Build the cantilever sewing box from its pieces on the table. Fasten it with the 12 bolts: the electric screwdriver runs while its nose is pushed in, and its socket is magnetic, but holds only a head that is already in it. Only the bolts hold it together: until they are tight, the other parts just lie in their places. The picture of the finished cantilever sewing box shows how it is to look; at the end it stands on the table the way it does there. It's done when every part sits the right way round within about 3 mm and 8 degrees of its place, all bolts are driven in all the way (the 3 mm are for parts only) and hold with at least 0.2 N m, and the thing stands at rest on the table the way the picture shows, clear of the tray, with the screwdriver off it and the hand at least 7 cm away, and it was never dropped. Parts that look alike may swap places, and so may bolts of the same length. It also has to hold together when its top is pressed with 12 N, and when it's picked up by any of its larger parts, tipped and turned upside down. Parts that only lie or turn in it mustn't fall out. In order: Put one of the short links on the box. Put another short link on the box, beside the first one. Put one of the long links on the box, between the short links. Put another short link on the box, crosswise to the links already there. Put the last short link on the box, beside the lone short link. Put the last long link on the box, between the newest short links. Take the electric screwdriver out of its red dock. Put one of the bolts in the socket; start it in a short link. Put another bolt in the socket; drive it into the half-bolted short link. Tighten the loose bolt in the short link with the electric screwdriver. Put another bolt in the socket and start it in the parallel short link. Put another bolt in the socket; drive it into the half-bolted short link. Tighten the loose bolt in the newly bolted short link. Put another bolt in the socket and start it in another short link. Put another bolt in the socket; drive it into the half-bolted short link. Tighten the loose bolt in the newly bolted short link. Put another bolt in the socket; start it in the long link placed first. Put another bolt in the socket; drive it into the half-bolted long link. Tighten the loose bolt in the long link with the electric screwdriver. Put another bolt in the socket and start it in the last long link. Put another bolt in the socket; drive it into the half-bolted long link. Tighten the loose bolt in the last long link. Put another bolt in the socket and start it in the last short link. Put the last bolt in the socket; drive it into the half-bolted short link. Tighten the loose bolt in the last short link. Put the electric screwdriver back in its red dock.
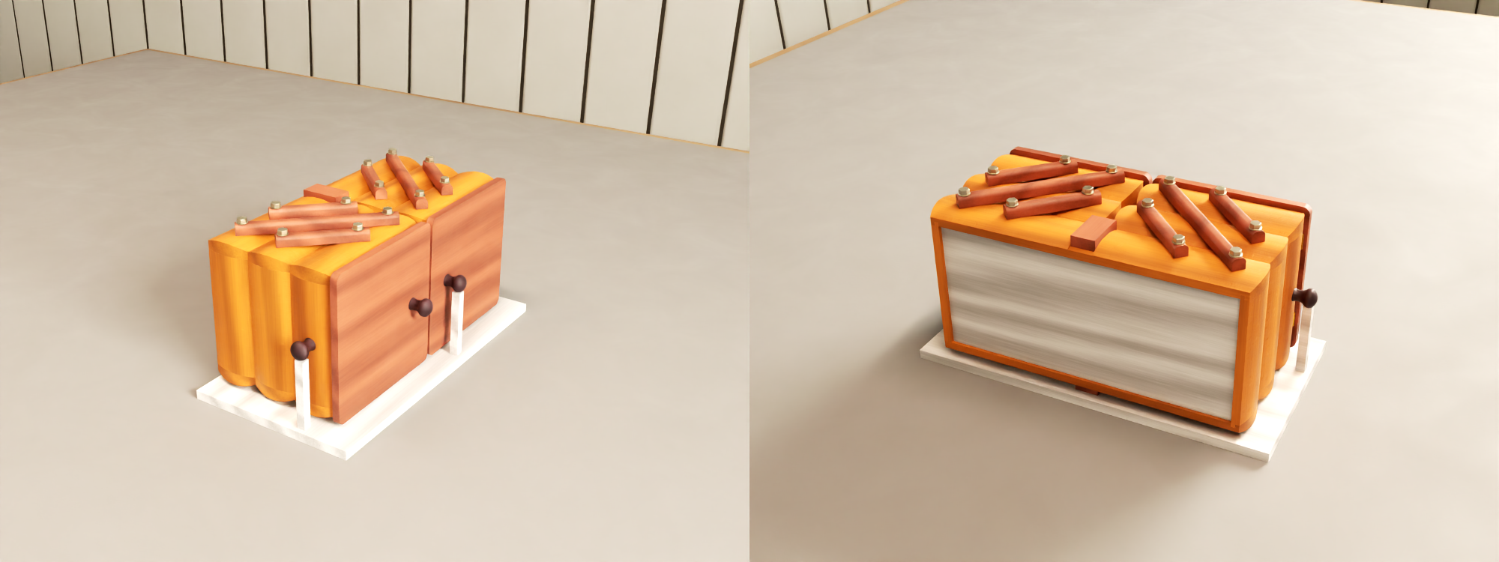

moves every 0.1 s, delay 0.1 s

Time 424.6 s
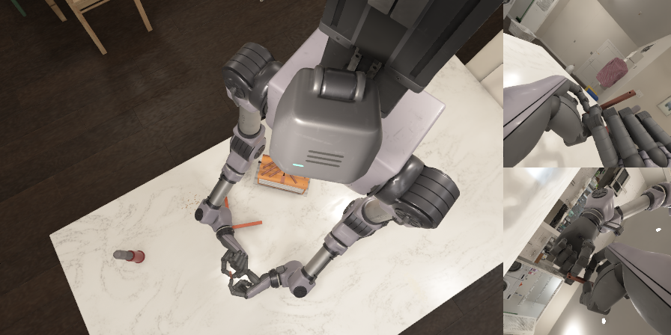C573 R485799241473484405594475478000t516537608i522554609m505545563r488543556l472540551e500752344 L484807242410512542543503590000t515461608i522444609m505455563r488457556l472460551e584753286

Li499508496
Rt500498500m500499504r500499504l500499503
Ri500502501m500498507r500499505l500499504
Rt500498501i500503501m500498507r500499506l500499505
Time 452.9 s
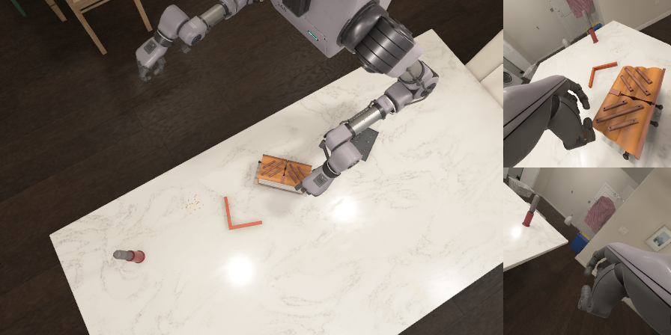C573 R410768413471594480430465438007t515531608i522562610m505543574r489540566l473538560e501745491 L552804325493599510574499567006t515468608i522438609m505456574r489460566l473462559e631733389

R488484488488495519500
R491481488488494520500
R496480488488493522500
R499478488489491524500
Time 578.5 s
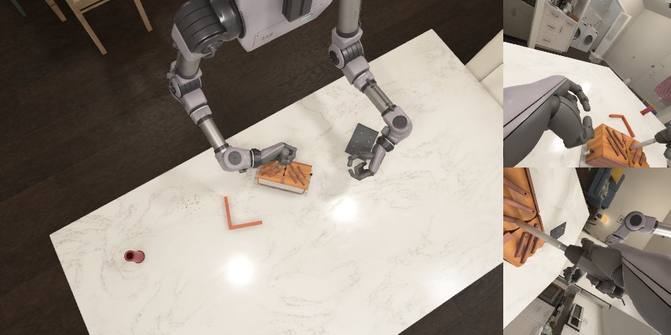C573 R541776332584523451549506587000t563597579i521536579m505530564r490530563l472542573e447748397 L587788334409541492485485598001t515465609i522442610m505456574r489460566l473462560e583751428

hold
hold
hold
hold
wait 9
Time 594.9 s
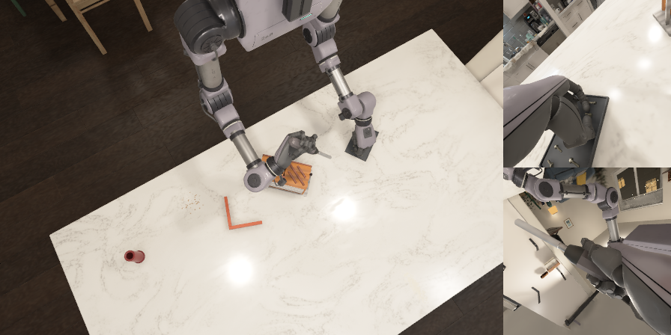C573 R554735335587452489511496599000t563597579i521536579m505530564r490529562l472542572e473753385 L612840373500600499470501595000t515464608i522443609m505456574r489460566l473462560e561752450

Lt501493497i500507496m500500497r500500497
Lt501493497m500500497l500500497
Li500504498m500500497r500500497
Lt501495499m500500497r500500497l500500498
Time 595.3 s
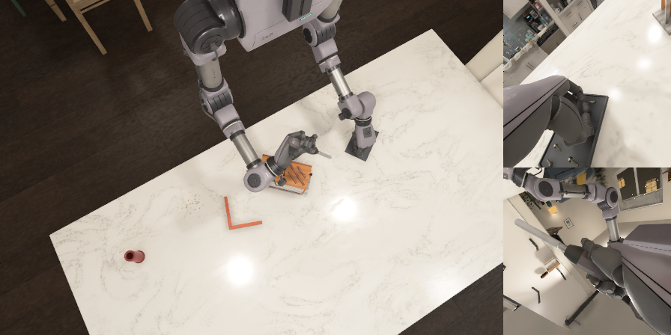C573 R554735335587452489511496599000t563597579i521536579m505530564r490529562l472542572e473753385 L612840373500600499470501595000t516460606i521447607m505456571r489460563l473462557e561752450

Li500505498m500500497l500500498
Lt501498500i500503499m500500497r500500497l500500498
Lt500500501i500502500m500500497r500499498l500499498
L499501500
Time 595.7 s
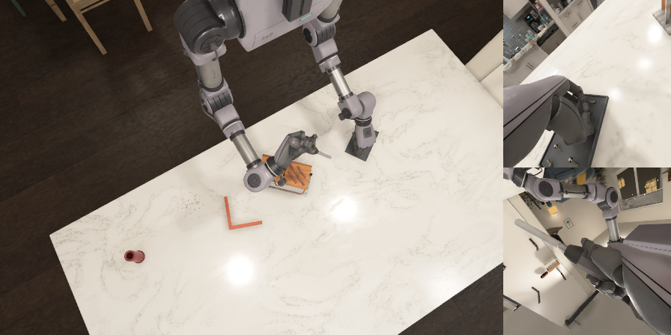C573 R554735335587452489511496599000t563597579i521536579m505530564r490529562l472542572e473753385 L612840373500600499470501595000t516459606i521447608m505456567r489460559l473462555e561752450

Lm500500501r500499501
Lt501498500i500502499
Ll500500501
hold
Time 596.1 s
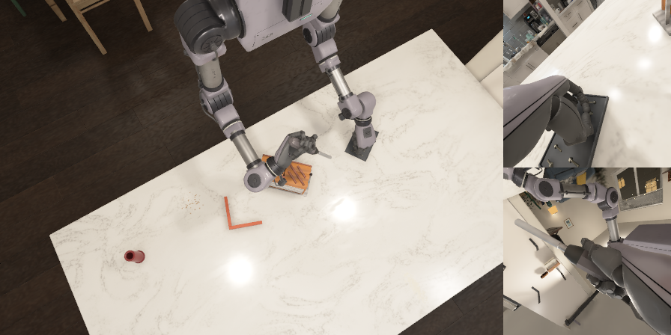C573 R554735335587452489511496599000t563597579i521536579m505530564r490529562l472542572e473753385 L612840373500600499470501595000t516459607i521447608m505456567r488459560l473462554e561752450

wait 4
Li500503499
hold
hold
hold
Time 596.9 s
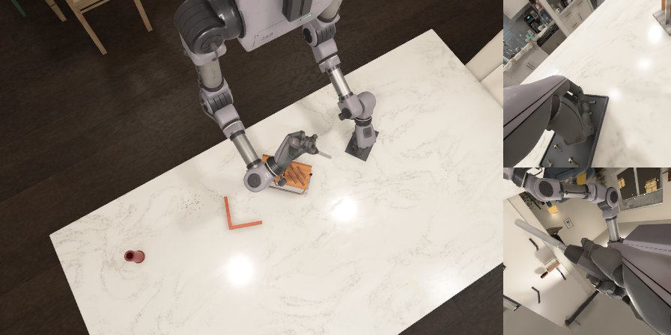C573 R554735335587452489511496599000t563597579i521536579m505530564r490529562l472542572e473753385 L612840373500600499470501595000t516459607i521448608m505456568r488459560l473462555e561752450

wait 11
Li500503498
Lt501499500
hold
hold
hold
hold
L500500500
L500498500
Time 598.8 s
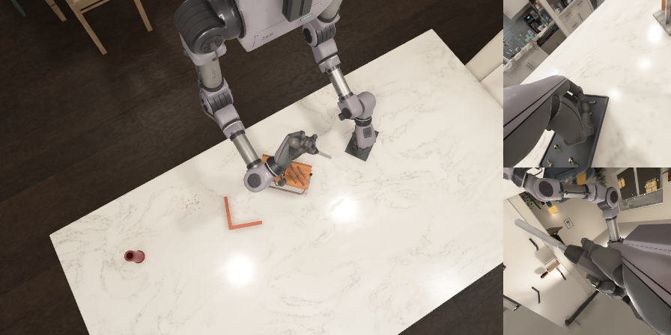C573 R554735335587452489511496599000t563597579i521536579m505530564r490529562l472542572e473753385 L612840373500600499470501595000t516459607i521448608m505456568r488459560l473462555e561752450

L500494500
L500489500500500501500
L498485497499499503500
L496480492498499506500
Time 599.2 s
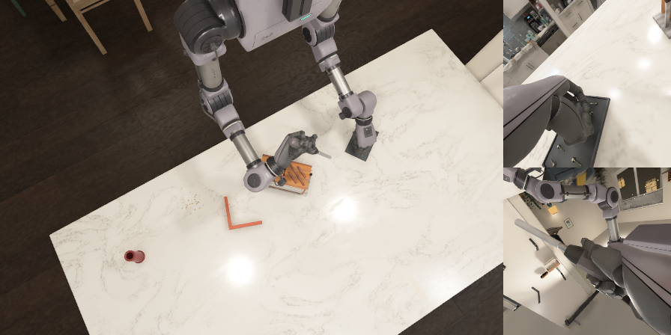C573 R554735335587452489511496599000t563597579i521536579m505530564r490529562l472542572e473753385 L612837373499600499470501595000t516459607i521448608m505456568r488459560l473462555e560752452

L491475484495499512500
L486471478493498517500
L482470473491497522500t500498500
L479470469490497525500
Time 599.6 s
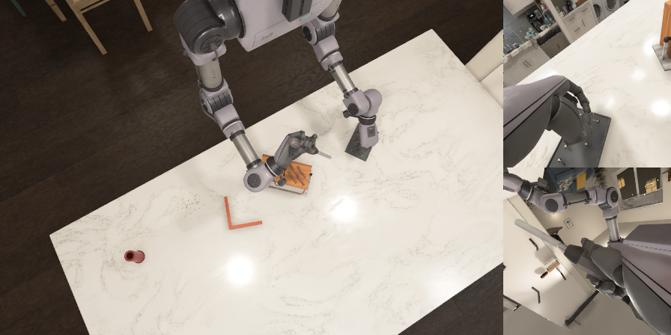C573 R554735336587452489511496599000t563597579i521536579m505530564r490529562l472542572e473753385 L606826366481598492467502595000t516459607i521448608m505456568r488459560l473462555e562752452

L480470468489497526500
L480470468489497526500
L480471469490497526500i500504498
L480472469490497526500
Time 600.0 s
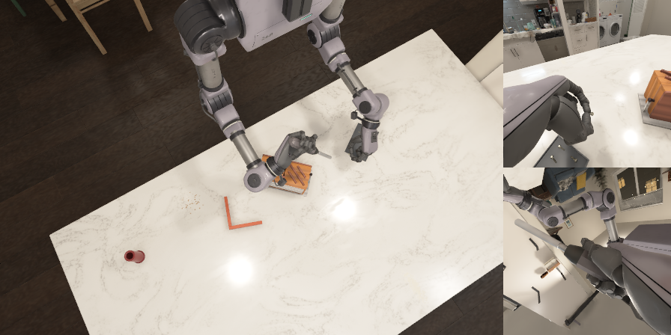C573 R554735336587452489511496599000t563597579i521536579m505530564r490529562l472542572e473753385 L596813353449583477462503593000t516459607i521448608m505456568r488459560l473462555e566753448

L482473470490497526500
L483473471490496526500t501497499
L482474473490496524500
L482476475491497521500
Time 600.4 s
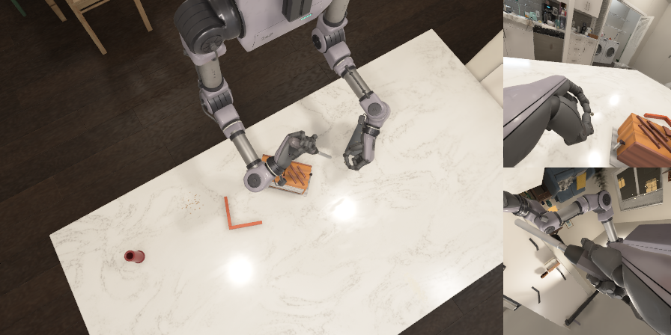C573 R554735336587452489511496599000t563597579i521536579m505530564r490529562l472542572e473753385 L589802341427560466458501591000t516459608i521448609m505456568r488459560l473462555e569753444

L486481482493498516500
L492488489496499510500
L496495495498499505500
hold
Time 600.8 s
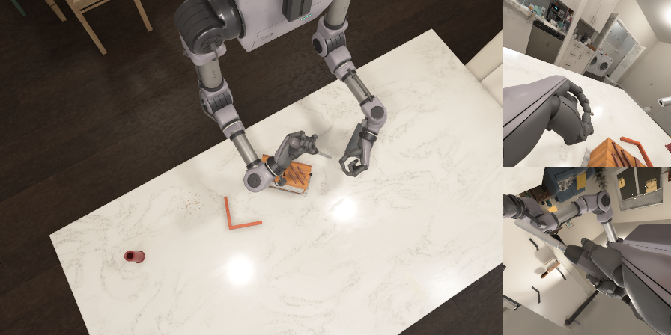C573 R554735336587452489511496599000t563597579i521536579m505530564r490529562l472542572e473753385 L582793333417537458455499589000t516459608i521448609m505456568r488459560l473462555e569753440

L500500500
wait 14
Li500504497
hold
hold
hold
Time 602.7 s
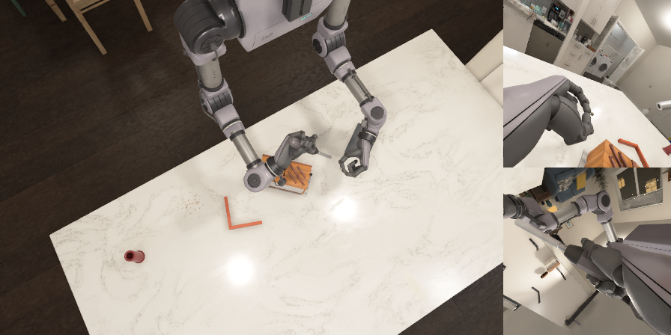C573 R554735335587452489511496599000t563597579i521536579m505530564r490529562l472542572e473753385 L582793333417536458455499589000t516459608i521448609m505456568r488459560l473462555e569753440

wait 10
R502501500 L500499500499499501500
R504502500499501501500 L500499501498497501500
R507505501498501502500 L499499502496493501500
R510508502498502503500 L498498502493489502500
R512511503498503504500 L498498502491486504500
